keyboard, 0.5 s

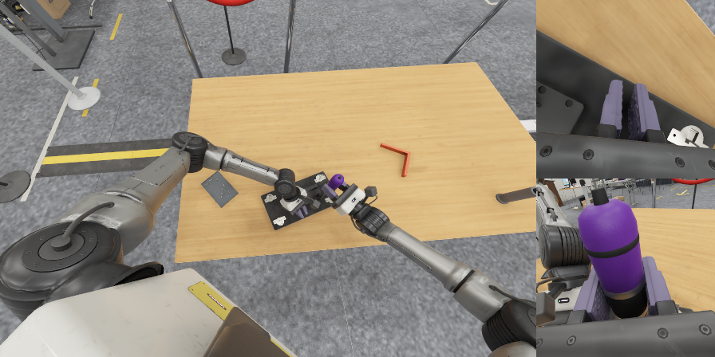R 213 580 209, -67 0 74, 74 -1 67, 36. L 133 722 139, 43 78 -46, -74 0 -68, 11. Base. Head 34 68. Camera 1516, 0 93 37, 100 0 0

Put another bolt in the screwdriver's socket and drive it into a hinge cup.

R> r17 x35
